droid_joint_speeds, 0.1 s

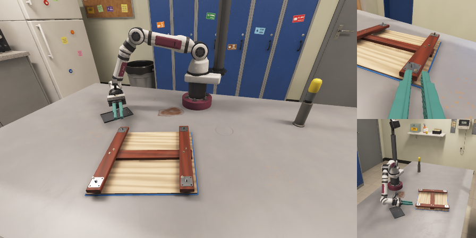R joints 71 70 83 38 100 -5, 338 -287 62, 79 55 -27, 57 -82 0, 14. Camera 867 158 434, -81 -26 -52, -29 96 -2

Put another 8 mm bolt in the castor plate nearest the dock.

[0.01, -0.08, 0.00, -0.07, -0.10, 0.12, 0.82]
